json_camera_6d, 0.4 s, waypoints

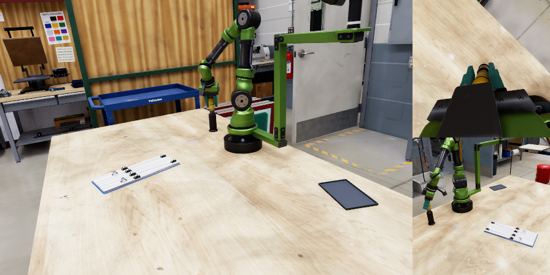R 31 -177 1483, 17 71 69, 97 -1 -23, 34. Camera 473, -8 -94 -33
{"arm": {"position": [0.031, -0.177, 1.483], "rotation": [0.154, -0.709, 0.689, 0.974, -0.008, -0.226], "gripper": 0.034}}

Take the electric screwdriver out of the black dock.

{"arm": {"position": [0.026, -0.231, 1.465], "rotation": [0.156, -0.708, 0.688, 0.974, -0.006, -0.227], "gripper": 0.000}}
